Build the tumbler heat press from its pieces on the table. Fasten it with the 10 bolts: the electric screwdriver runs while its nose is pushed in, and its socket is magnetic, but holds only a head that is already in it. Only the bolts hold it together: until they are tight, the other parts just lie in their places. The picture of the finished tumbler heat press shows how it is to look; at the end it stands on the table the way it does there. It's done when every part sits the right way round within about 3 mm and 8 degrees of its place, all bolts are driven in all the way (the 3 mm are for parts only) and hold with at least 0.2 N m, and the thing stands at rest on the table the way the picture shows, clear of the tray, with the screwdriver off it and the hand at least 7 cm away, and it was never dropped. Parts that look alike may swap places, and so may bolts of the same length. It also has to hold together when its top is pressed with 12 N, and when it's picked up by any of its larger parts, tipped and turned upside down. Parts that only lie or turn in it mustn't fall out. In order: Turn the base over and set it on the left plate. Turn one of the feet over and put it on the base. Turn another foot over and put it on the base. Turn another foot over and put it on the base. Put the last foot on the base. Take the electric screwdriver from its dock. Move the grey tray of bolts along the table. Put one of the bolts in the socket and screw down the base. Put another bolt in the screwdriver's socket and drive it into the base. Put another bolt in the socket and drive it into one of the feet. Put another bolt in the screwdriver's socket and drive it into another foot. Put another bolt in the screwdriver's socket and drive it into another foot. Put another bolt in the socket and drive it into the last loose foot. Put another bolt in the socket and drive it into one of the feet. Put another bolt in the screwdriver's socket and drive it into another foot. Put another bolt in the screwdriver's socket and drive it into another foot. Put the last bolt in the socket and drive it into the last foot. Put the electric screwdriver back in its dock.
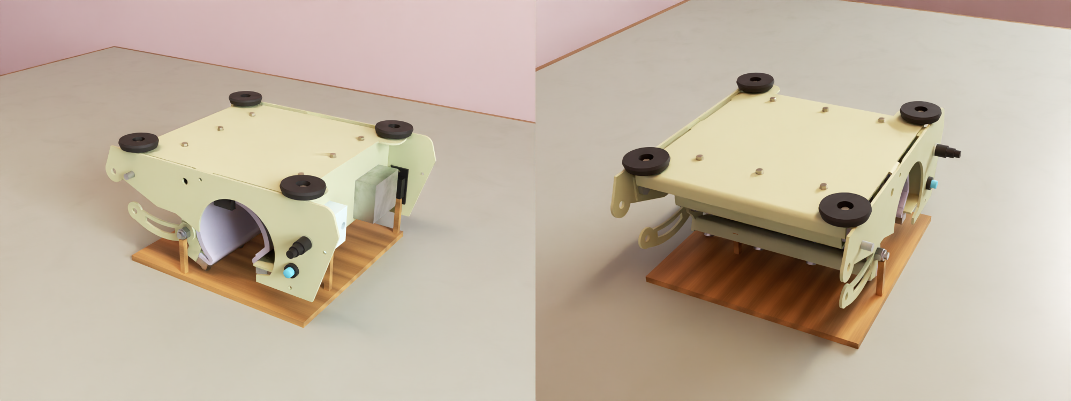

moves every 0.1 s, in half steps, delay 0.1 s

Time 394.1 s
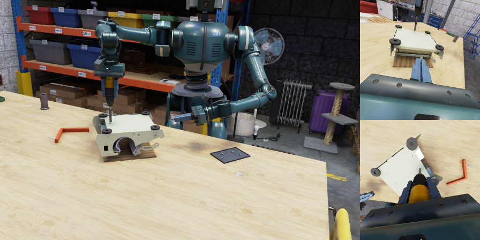C520 R435580542500600500400500500034e414523614 L499608558403522491491499600002e609588612

R577478521
R592488527e513482489
R601490532
R604490531
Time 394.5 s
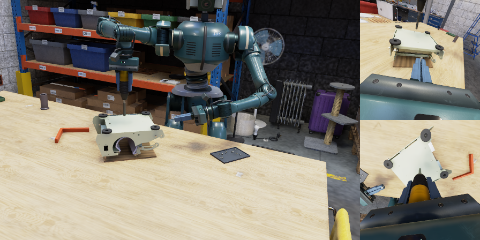C520 R453575547500600500400500500034e416518612 L499608558403522491491499600002e609588612

R606494531
R605494530
R605494530
R602494530e546482466
